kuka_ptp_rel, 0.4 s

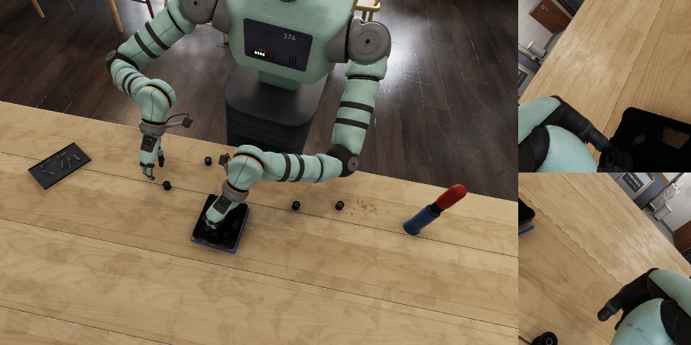R joints 39 51 -29 125 67 -109 90, 494 -206 849, 0 0 -100, 100 0 0, 20, tips 13 17 105, 13 63 106, 5 37 62. L joints 55 17 -36 92 51 -99 64, 566 5 821, -1 0 -100, -94 35 1, 5, tips 13 -26 104, 13 -50 105, 5 -38 53. Torso joints 192. Base. Camera 846 158 1554, -53 -12 -84, -32 94 7

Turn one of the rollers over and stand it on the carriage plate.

R: GRIP(20.9)
L: PTP_REL {A1 -0.22, A2 0.08, A3 -0.16, A4 -0.23, A5 -0.34, A6 0.64, A7 -0.30}
L: GRIP(0.0)
